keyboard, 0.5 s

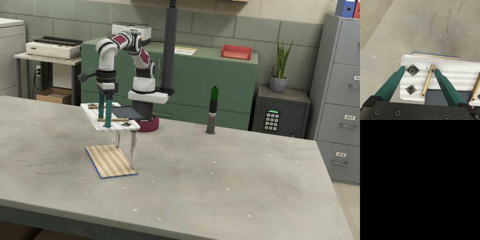R -224 459 1303, -1 100 1, -43 -1 90, 80. Camera 669, 3 32 95, 100 -9 0

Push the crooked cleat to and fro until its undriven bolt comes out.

> f4
